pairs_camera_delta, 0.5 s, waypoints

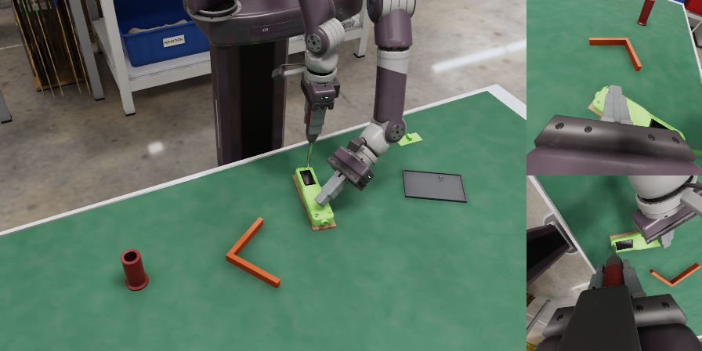R 115 -120 1200, -4 71 70, 22 69 -69, 32. L 134 55 1183, -67 74 1, -61 -55 57, 0. Base. Camera 1682, 1 -72 -69

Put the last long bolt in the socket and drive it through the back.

R: position x=+0 y=+0 z=+0 rotation rx=-0.1 ry=+0.1 rz=-0.1 grip=-10 | L: position x=+0 y=+8 z=+9 rotation rx=+0.1 ry=+0.3 rz=+0.4 | base forward=+0 left=+0 turn_left=+0.0
